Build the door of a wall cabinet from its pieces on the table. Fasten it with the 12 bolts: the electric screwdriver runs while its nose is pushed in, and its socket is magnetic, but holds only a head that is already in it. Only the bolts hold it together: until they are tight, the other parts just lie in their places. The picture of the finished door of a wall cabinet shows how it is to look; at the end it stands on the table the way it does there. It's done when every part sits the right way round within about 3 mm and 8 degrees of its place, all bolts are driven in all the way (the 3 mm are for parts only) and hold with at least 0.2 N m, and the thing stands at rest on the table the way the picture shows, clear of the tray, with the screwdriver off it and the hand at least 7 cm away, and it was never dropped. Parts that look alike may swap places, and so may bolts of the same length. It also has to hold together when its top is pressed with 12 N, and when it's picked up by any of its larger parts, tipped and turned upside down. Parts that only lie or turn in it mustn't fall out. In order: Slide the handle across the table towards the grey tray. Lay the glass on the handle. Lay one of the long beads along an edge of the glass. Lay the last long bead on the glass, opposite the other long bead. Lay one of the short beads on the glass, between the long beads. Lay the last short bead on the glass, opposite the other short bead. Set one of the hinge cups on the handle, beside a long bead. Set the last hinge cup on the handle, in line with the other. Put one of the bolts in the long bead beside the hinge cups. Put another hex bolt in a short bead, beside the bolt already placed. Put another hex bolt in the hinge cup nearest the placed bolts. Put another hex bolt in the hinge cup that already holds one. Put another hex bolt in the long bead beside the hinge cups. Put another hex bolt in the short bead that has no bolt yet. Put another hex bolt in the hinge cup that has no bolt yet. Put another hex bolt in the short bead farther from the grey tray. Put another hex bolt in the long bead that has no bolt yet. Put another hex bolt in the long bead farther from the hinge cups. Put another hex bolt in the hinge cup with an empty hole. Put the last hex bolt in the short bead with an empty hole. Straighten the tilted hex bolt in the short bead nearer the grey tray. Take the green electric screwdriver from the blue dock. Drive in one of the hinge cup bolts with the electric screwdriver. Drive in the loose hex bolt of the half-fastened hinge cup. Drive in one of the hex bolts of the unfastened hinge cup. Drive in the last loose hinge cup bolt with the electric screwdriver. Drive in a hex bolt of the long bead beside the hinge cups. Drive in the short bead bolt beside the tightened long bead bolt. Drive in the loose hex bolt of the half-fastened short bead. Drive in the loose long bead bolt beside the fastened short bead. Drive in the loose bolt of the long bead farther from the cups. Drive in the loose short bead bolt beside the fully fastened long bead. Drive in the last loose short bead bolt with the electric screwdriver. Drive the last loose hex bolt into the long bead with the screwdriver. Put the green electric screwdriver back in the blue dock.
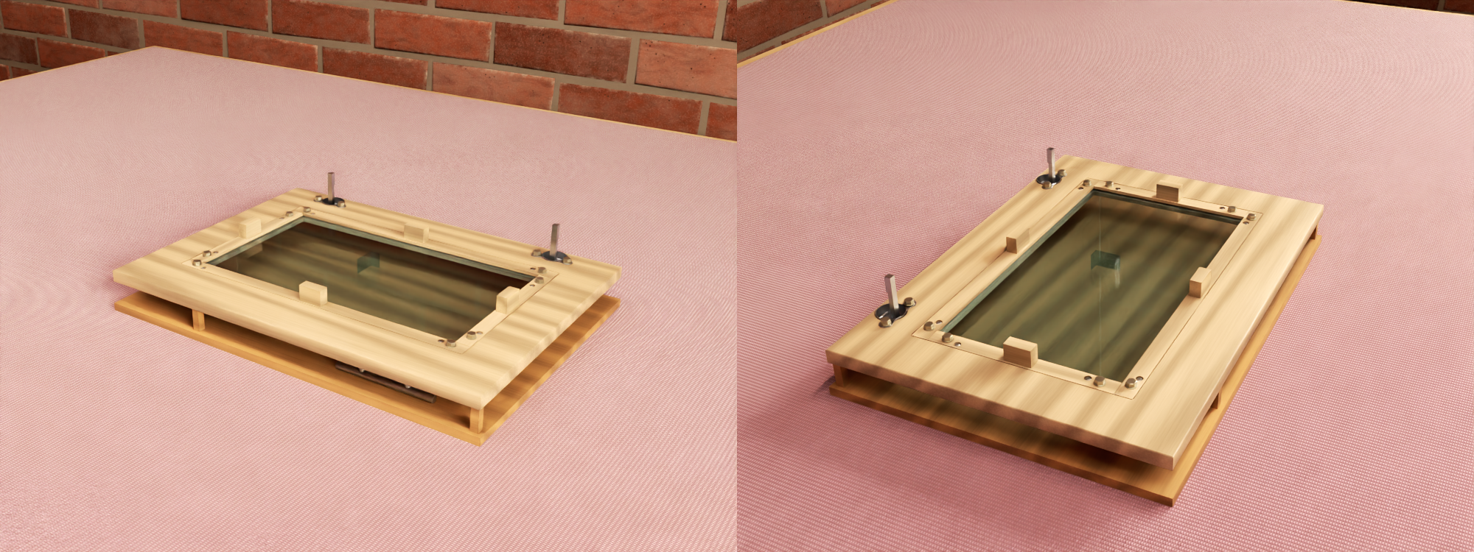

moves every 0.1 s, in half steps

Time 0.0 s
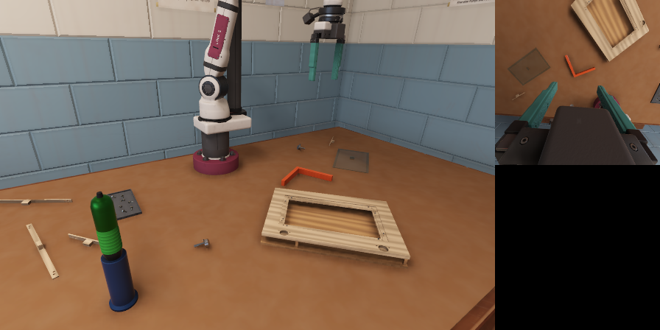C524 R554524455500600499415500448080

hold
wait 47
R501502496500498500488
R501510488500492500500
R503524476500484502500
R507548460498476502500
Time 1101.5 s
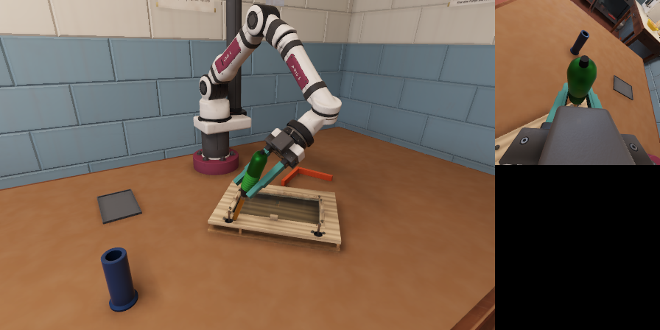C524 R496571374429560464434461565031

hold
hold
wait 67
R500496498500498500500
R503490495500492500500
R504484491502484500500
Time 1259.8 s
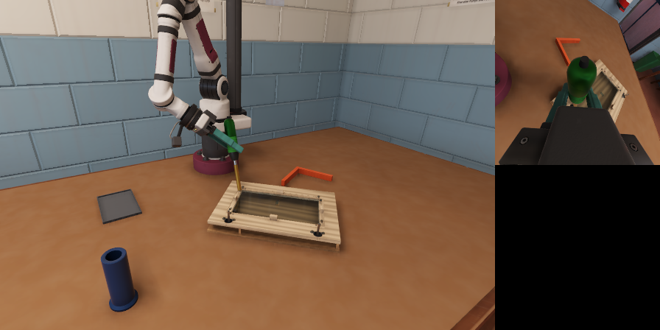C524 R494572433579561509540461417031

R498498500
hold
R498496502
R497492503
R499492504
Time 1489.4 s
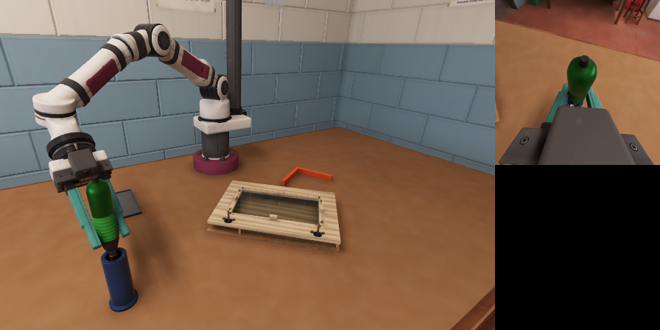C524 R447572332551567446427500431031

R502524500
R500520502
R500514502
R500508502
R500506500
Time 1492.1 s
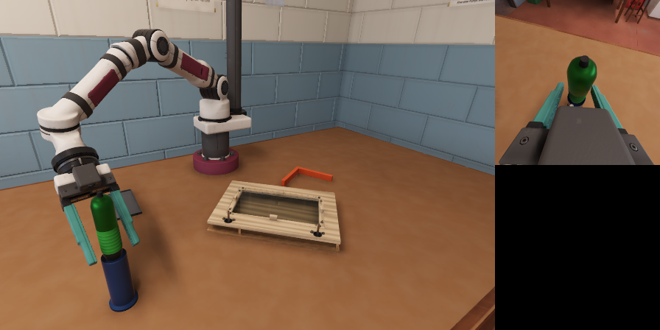C524 R447577332551567446427500431054

R479490522
R471488530
R466484535
R465482537
R473486531
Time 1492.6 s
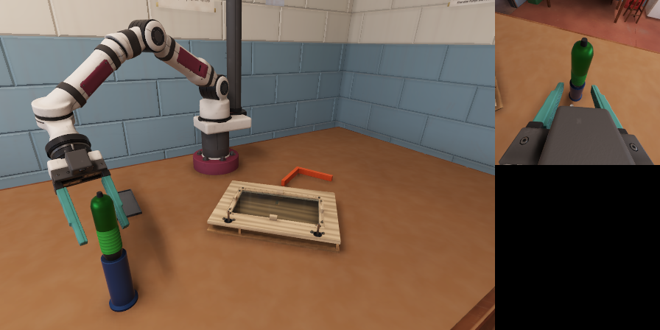C524 R440573340551567445427499431054

R481492520
R490494510
R497498505
hold
hold
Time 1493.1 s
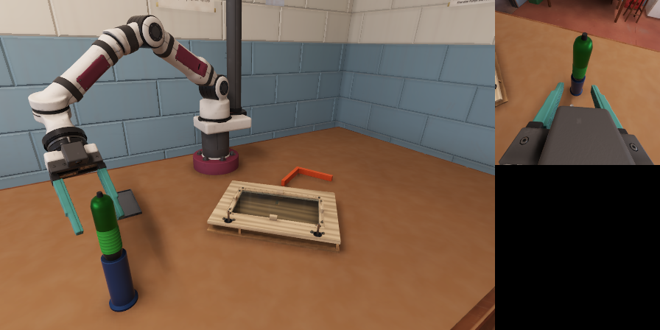C524 R437572343551567446427500431054

hold
hold
hold
hold
hold
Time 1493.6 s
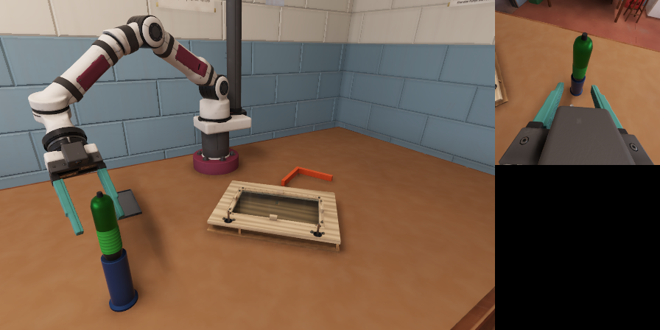C524 R437572343551567446427500431054

hold
hold
hold
hold
hold
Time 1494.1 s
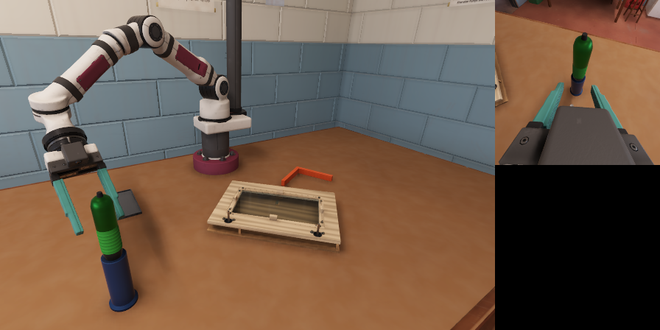C524 R437572343551567446427500431054

done
